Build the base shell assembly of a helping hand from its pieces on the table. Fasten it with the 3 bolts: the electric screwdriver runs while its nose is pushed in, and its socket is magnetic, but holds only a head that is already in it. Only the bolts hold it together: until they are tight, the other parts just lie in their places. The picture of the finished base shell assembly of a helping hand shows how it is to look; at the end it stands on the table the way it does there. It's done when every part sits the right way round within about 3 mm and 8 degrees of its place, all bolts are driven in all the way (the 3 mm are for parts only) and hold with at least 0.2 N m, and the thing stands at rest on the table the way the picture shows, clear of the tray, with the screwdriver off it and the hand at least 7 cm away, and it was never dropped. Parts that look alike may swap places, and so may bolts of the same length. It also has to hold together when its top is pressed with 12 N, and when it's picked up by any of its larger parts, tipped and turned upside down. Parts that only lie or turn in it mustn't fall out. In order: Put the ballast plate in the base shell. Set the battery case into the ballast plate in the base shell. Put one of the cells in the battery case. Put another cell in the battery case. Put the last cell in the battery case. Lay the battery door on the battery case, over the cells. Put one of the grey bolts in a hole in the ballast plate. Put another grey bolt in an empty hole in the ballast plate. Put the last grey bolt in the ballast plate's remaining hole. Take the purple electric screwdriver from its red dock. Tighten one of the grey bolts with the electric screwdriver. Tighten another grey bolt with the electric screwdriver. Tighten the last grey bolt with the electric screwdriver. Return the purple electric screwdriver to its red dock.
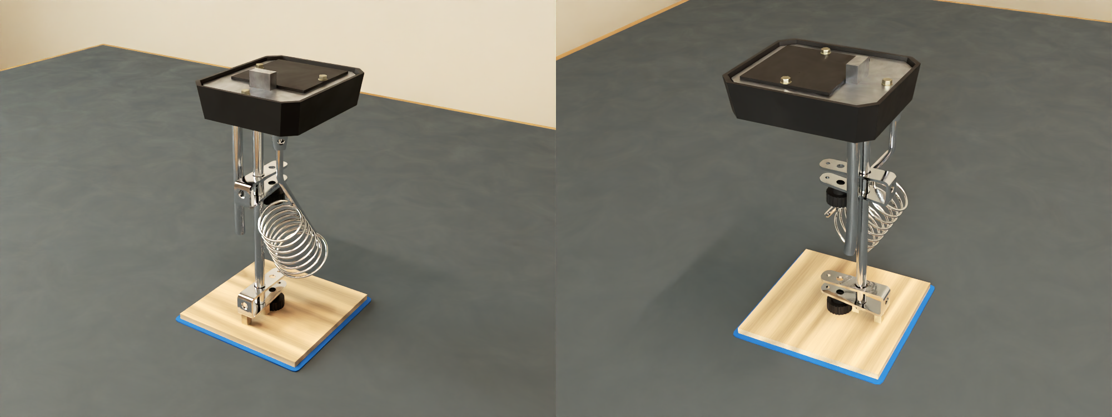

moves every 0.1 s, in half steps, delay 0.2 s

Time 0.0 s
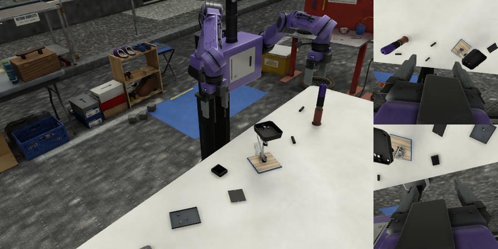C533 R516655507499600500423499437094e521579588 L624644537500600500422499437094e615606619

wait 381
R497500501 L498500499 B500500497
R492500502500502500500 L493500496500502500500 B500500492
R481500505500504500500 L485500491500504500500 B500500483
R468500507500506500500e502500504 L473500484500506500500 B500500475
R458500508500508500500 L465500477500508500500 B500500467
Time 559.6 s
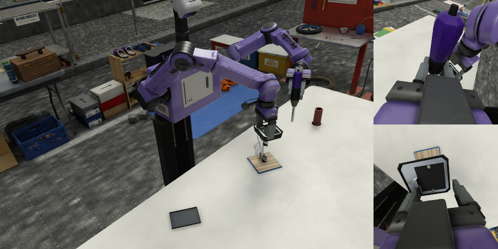C533 R566686507500600499528499404082e490597514 L597650515466539414407500537034e601624644

hold
hold
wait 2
R498500499
R498500499500500500496
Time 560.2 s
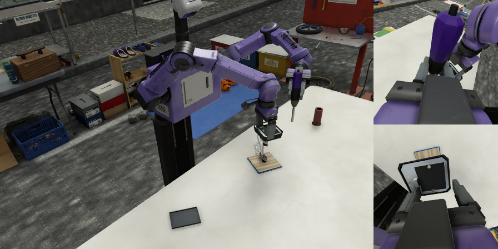C533 R566686507500600499528499404082e490597514 L597650515466539414407500537034e601624644

hold
R498500499500500500494
hold
R497500501500500500497
hold
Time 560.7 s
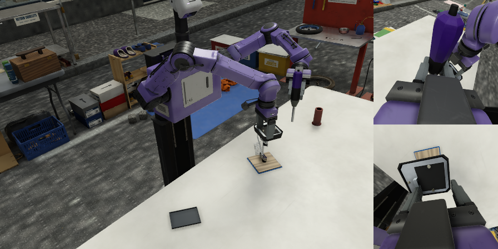C533 R566686507500600499528499404074e490597514 L597650515466539414407500537034e601624644

hold
hold
hold
hold
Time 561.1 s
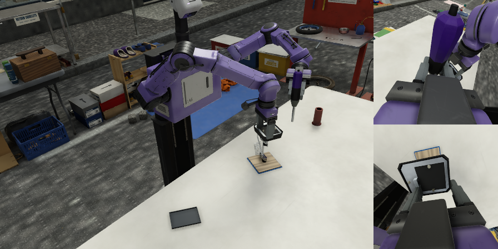C533 R566686507500600499528499404073e490597514 L597650515466539414407500537034e601624644

hold
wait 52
R498498499498500499497
R498498499498500499507
hold
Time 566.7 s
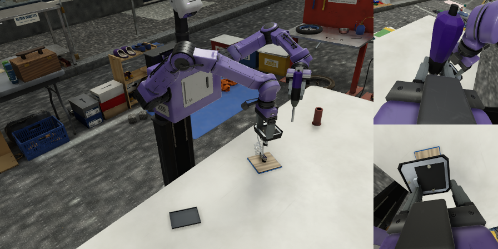C533 R566686507500600499528499404073e490597514 L597650515466539414407500537034e601624644

hold
hold
hold
hold
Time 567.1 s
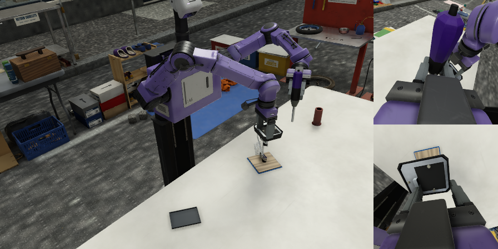C533 R566686507500600499528499404072e489597514 L597650515466539414407500537034e601624644

hold
hold
hold
hold
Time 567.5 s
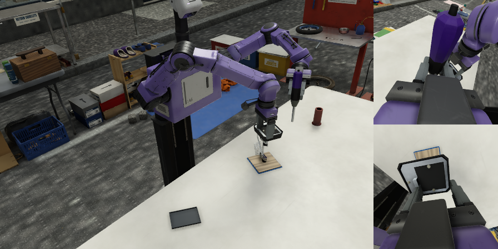C533 R566686507500600499528499404072e489597514 L597650515466539414407500537034e601624644

hold
hold
hold
hold
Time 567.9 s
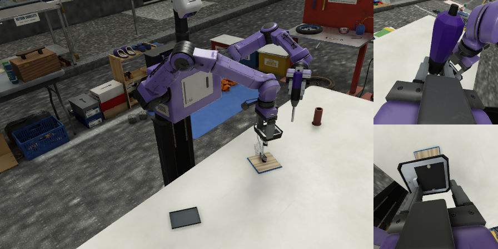C533 R566686507500600499528499404072e489597514 L597650515466539414407500537034e601624644

hold
hold
hold
hold
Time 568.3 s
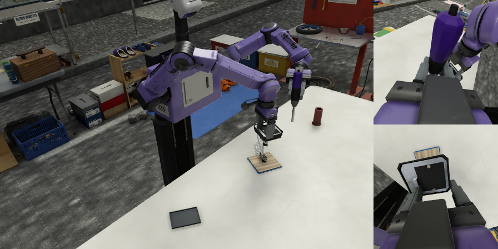C533 R566686507500600499528499404072e489597514 L597650515466539414407500537034e601624644

hold
hold
hold
hold
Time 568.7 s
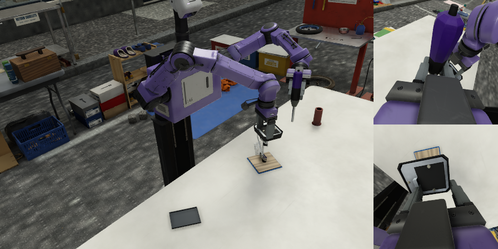C533 R566686507500600499528499404072e489597514 L597650515466539414407500537034e601624644

hold
hold
hold
hold
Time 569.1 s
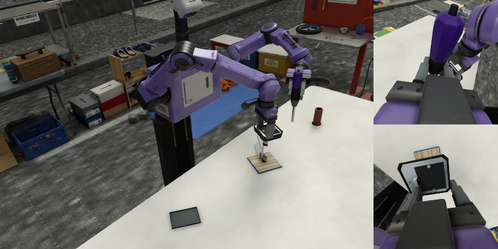C533 R566686507500600499528499404072e489597514 L597650515466539414407500537034e601624644

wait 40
R499500502499500502514
R499500502499500502508
R499500502
hold
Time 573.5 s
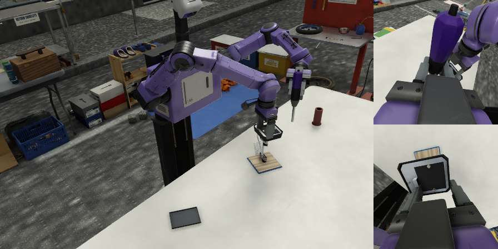C533 R566686507500600499528499404077e489597514 L597650515466539414407500537034e601624644

hold
hold
hold
hold
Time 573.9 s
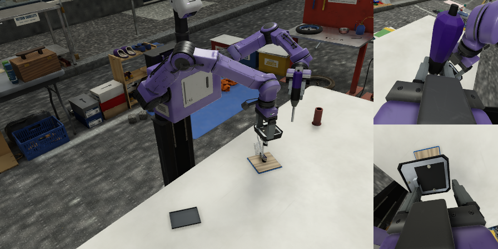C533 R566686507499600499528499404080e490597514 L597650515466539414407500537034e601624644

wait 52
R498488499
R498470499
R492446494505496493505
R480426486513490485500
R464416471523480470503 L489496498
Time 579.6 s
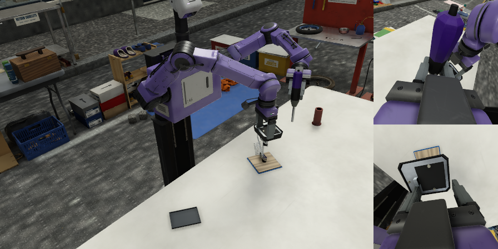C533 R566684507499600499528499404080e489597515 L597650515466539414407500537034e601624644

R447416454534472453500 L472494491
R430424440543464437506 L450490485
R418436432548460426500 L430488479
R414446434546460422500 L413488475
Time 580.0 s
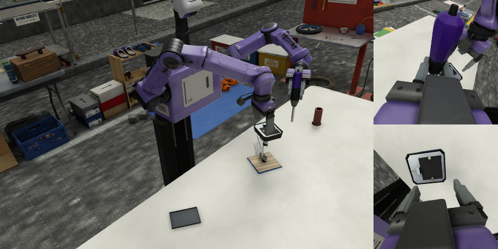C533 R563673504511599508536504407087e477592507 L596650514466539414407499537034e601624644

R417456441540464423500 L403488472
R425462447531472434500 L398490472
R436466452524480446500 L400490473
R447474457518486459500 L405492476
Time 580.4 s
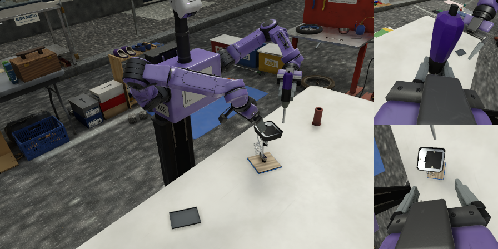C533 R550664493543583536557507418093e446600485 L585648511466539414407499536034e600619641

R459482465512490472500 L416494481
R471492475507494483500 L436502488
R483496486 L458514493
R492498494502498497500 L477518499
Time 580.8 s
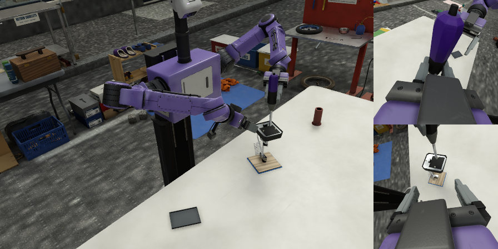C533 R541659486558565549565500424093e429614478 L570647506466539414407500536034e597611635

hold
hold
hold
hold
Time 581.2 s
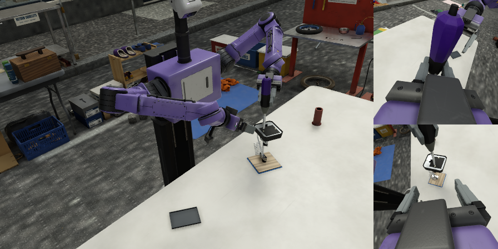C533 R539659484560562551566498425093e426616477 L564650505466539414407500536034e596608633

hold
hold
hold
hold
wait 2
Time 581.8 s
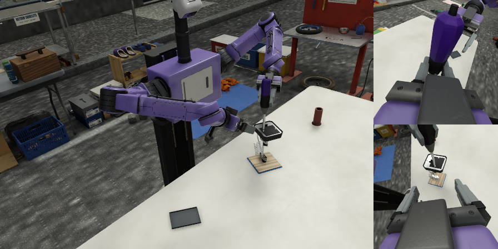C533 R539659484559562552566499425093e426617477 L564650505466539414407499537034e596608632

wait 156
L501502503
L502506501
L502510501
L502508501
L500506500
L500504500
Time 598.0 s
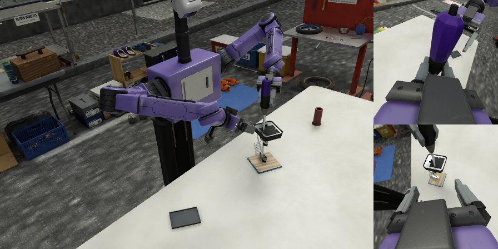C533 R539659484559562552566499425093e426617477 L565651505466539414407499537034e597609632

hold
hold
hold
hold
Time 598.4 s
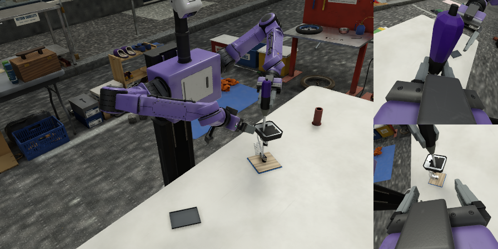C533 R539659484559562552566499425093e426617477 L565652505466539415407499537034e597609632

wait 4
L500500500
L500504500
hold
hold
L500504500
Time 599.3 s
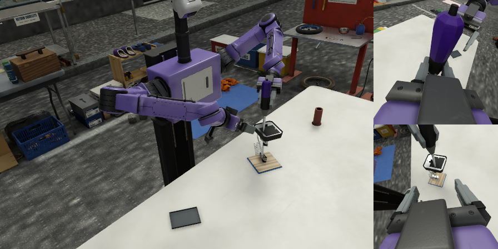C533 R539659484559562552566499425093e426617477 L565652505466539415407499537034e597610632

hold
L500506500
L500504500
L501504498
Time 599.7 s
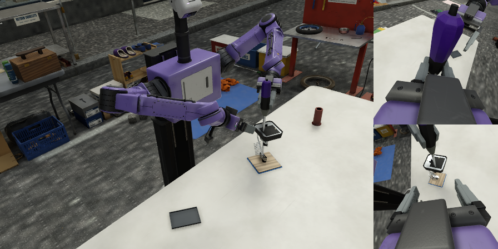C533 R539659484559562552566499425093e426616477 L565652505466539414407499537034e597610632

hold
L503504499
hold
L502504501
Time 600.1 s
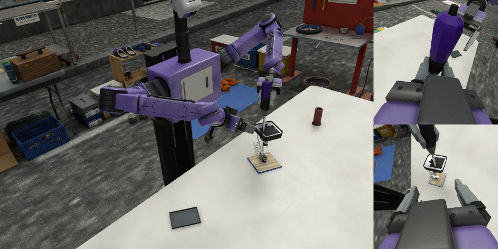C533 R539659484559562552566499425093e426617477 L565653505466539414407499537034e597610632

L501504503
L499504502
L497506501
L498506499
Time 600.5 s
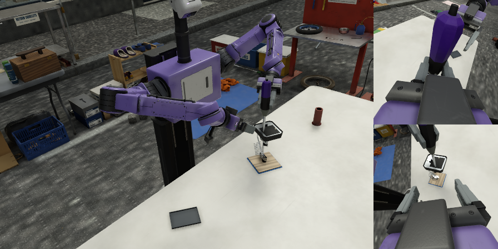C533 R539659484559562552566499425093e426617477 L565653506466538414407499536034e598611632

L498504496
L501504496
hold
L504504498
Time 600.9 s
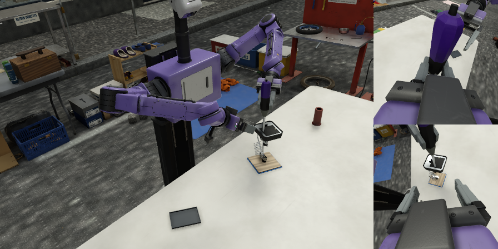C533 R539659484559562552566499425093e426617477 L564653505466539414407499537034e598610632

hold
L504504501
L503504502
L501504503
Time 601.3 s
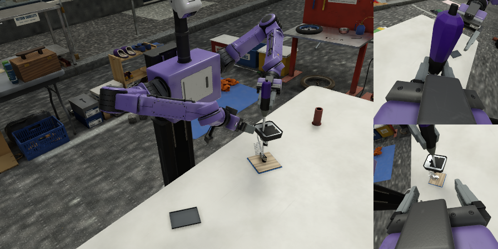C533 R539659484559562552566499425093e426617477 L565653505466539414407499537034e598610632

L499504502
hold
hold
hold
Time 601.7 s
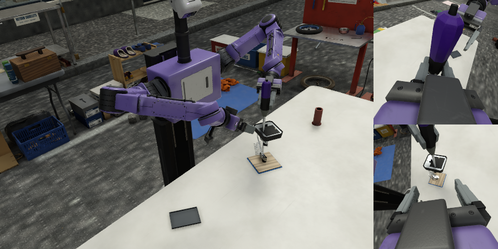C533 R539659484559562552566499425093e426617477 L565653506466538414407499536034e598611632

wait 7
L501504498
L501506498
hold
L503504499
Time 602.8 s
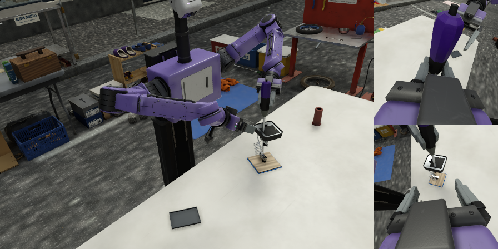C533 R539659484559562552566499425093e426617477 L564653506466539414407499537034e598611632

L503504499
hold
L502504501
hold
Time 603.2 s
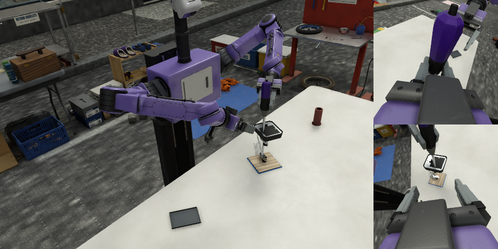C533 R539659484559562552566499425093e426617477 L565653506466539414407499537034e598611632

L499506502
L498506499
hold
L499504497
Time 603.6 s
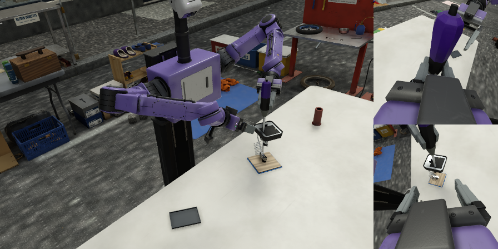C533 R539659484559562552566499425093e426617477 L565653506466538414407499536034e598611632

L501504496
hold
L504504498
hold
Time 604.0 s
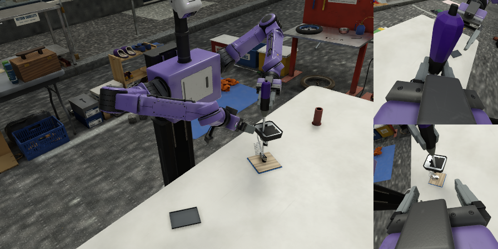C533 R539659484559562552566499425093e427617477 L564653505466539414407500537034e598610632

L503504502
hold
L501504503
hold
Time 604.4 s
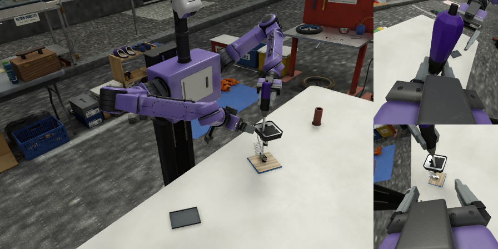C533 R539659484559562552566499425093e426617477 L565653505466539414407499537034e598611632

L500504500
hold
hold
hold
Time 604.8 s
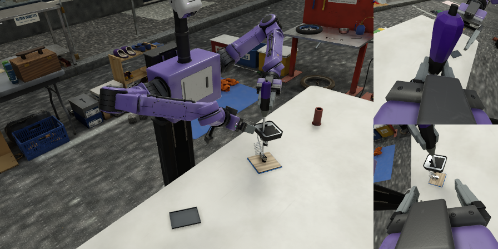C533 R539659484559562552566499425093e426617477 L564654506466538414407499537034e598611632

hold
hold
hold
hold
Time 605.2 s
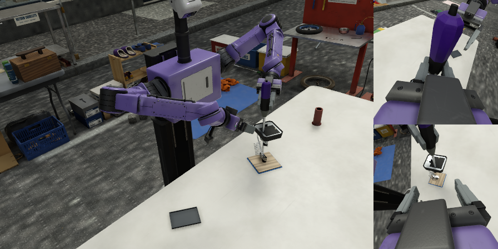C533 R539659484559562552566499425093e426617477 L564654506466539414407499537034e598611632

hold
hold
hold
L500506500
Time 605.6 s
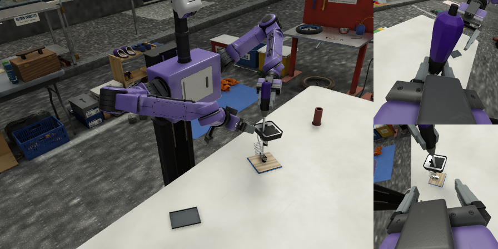C533 R539659484559562552566499425093e426617477 L564654506466539414407499537034e598611632

hold
hold
L501504498
hold
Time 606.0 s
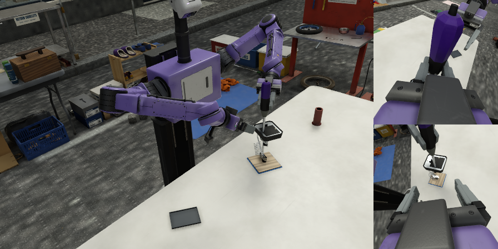C533 R539659484559562552566499425093e426617477 L564654506466539414407500536034e598611632

hold
hold
L500504500
hold
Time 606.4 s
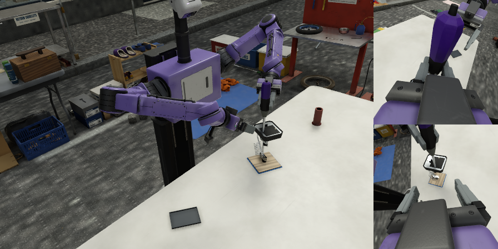C533 R539659484559562552566499425093e426617477 L564654506466539414407499537034e598611632

L500506500
hold
hold
L501504498
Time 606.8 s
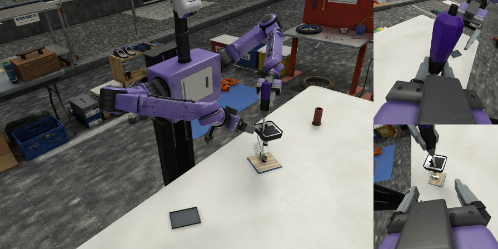C533 R539659484559562552566499425093e426617477 L564654506466539414407500537034e598611632

hold
hold
hold
L500504500
